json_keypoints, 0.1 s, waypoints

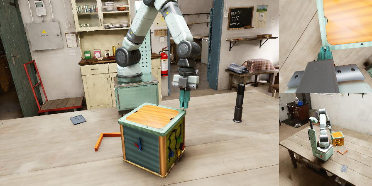R 438 145 220, 18 -14 -97, -65 -76 -1, 6. Camera 1130 -139 536, -94 14 -33, 16 98 -6
{"arm": {"points": [416.7, 162.0, 336.8, 446.9, 155.3, 220.1, 429.9, 135.4, 219.8]}}

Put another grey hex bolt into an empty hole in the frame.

{"arm": {"points": [417.0, 161.8, 349.7, 444.9, 152.8, 232.9, 431.8, 137.6, 232.7]}}
